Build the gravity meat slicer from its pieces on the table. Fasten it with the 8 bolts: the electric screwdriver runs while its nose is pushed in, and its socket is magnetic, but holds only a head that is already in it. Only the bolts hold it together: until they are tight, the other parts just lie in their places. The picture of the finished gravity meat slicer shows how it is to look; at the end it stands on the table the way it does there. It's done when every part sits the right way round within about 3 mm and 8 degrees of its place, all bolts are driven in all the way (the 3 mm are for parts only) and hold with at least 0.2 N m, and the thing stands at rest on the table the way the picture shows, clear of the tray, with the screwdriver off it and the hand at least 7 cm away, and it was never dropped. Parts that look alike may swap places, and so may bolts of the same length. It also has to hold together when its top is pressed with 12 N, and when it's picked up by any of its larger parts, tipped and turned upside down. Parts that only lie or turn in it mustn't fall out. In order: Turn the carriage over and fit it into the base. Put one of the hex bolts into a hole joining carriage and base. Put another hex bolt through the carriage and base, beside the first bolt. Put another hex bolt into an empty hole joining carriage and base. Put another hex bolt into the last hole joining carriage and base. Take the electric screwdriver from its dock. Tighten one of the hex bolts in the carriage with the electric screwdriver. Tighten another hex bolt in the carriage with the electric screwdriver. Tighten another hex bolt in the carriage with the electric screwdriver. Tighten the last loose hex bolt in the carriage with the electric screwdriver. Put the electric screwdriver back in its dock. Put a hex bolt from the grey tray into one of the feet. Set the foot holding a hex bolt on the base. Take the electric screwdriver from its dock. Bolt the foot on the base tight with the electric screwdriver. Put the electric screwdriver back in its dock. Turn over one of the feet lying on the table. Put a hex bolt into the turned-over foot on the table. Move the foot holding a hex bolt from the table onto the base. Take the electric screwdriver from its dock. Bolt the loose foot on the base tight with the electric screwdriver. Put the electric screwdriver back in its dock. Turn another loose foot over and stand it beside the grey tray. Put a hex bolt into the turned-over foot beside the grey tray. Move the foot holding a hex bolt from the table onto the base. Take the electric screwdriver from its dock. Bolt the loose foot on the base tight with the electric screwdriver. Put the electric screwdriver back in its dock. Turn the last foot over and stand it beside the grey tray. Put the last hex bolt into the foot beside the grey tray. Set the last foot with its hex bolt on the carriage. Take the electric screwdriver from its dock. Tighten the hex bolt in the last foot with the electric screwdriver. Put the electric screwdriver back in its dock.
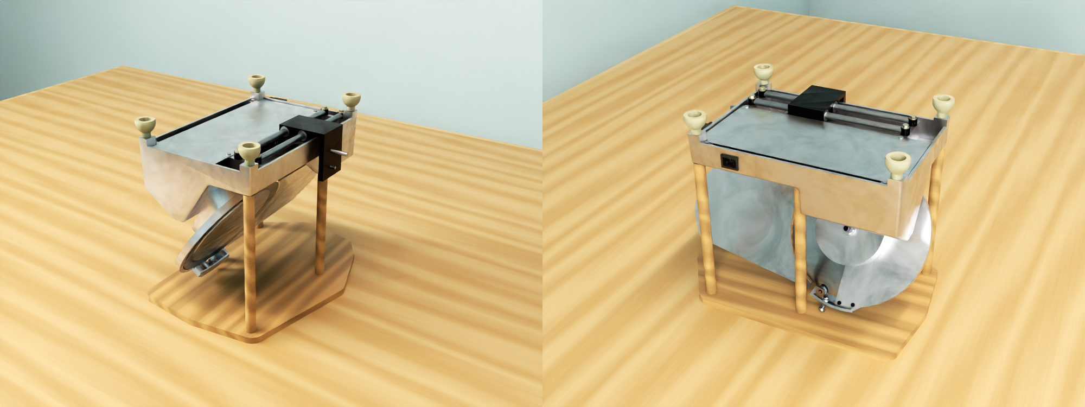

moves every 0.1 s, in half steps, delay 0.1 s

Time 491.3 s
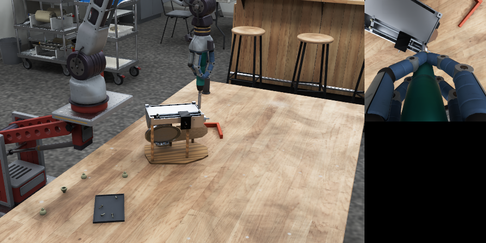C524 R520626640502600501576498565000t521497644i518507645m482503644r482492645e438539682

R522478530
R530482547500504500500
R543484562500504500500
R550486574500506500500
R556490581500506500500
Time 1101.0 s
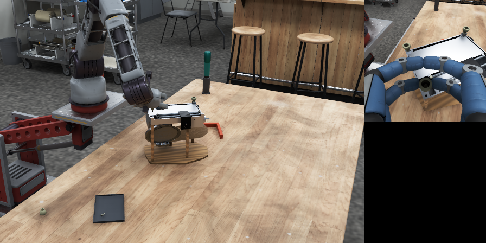C524 R476651627515548586599499484000t518492630i518504630m482516630r482484630e434559637

R498512494
hold
R500502498
hold
hold
hold
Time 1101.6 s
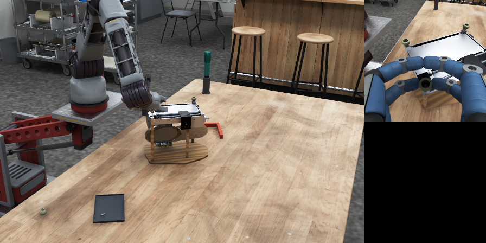C524 R476653626516548586599497484000t518492630i518504630m482516630r482484630e434561635

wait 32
R500502500
R500506500498500500500
R500508500498500502500
R500508500
R500506498
hold
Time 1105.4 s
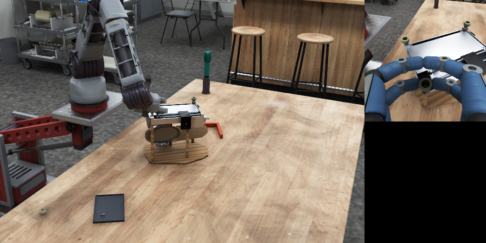C524 R476655626515549586599498484000t518492630i518504630m482516630r482484630e435561634

hold
hold
hold
hold
hold
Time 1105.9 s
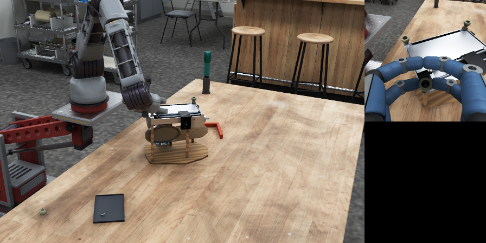C524 R476655626515549586599498484000t518492630i518504630m482516630r482484630e435561634

hold
hold
hold
hold
hold
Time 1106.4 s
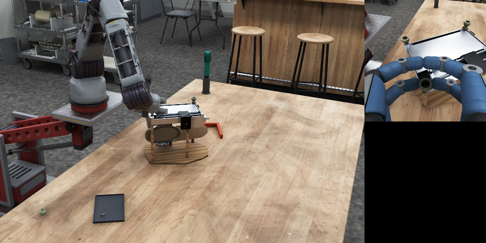C524 R476655626515549586599498484000t518492630i518504630m482516630r482484630e435561634

hold
hold
hold
hold
hold
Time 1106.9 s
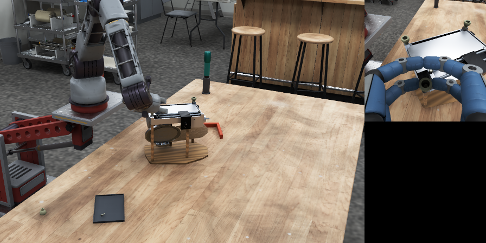C524 R476655626515549586599498484000t518492630i518504630m482516630r482484630e435561634

hold
hold
hold
hold
hold
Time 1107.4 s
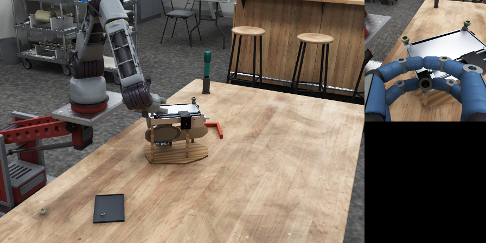C524 R476655626515549586599498484000t518492630i518504630m482516630r482484630e435561634

hold
hold
R500502500
R500504500
R500508500
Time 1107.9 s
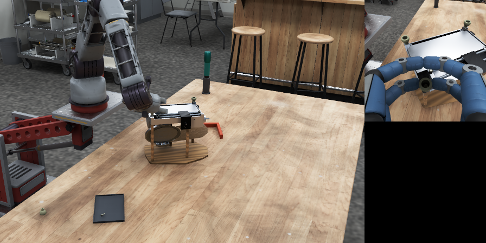C524 R476655626515549586599498484000t518492630i518504630m482516630r482484630e435561634

R500508500
R500508500
R500508500
R500508500
hold
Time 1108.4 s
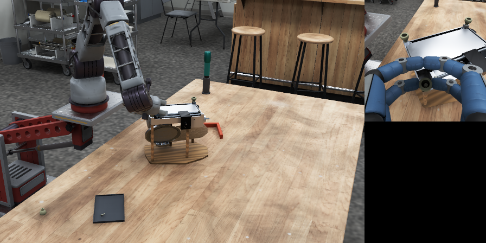C524 R476657626515549586599498484000t518492630i518504630m482516630r482484630e435562634

hold
hold
hold
hold
hold
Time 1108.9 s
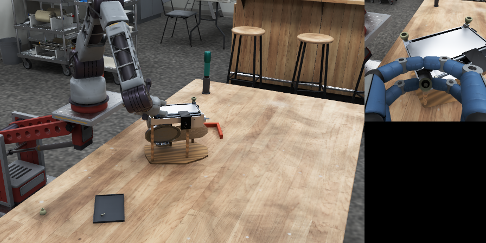C524 R476658626515549586599498484000t518492630i518504630m482516630r482484630e435562633

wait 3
Rt500501499i500498498m500497499r500503499
Rt500495500i500506500m500501500r500499500
Rt500489500i500515500m500505500r500496500
Rt500487501i500517500m500506500r500494500
hold
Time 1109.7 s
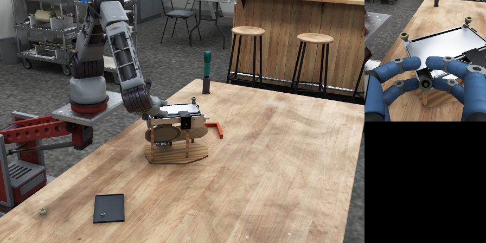C524 R476658626515549586599498484017t518482630i518515630m482520630r482481630e435562633

hold
Rt500499500
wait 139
R500498500
R500496500
R500490500
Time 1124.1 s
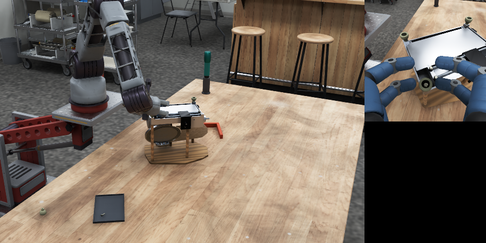C524 R476657626515549586599498484028t518478631i518522630m482522630r482478630e435562633

R500484500
R502476502
R502472502
R507470509498498500500t500497500i500503501m500503501r500497501
R517470517496494500500t500493500i500507500m500506500r500494500
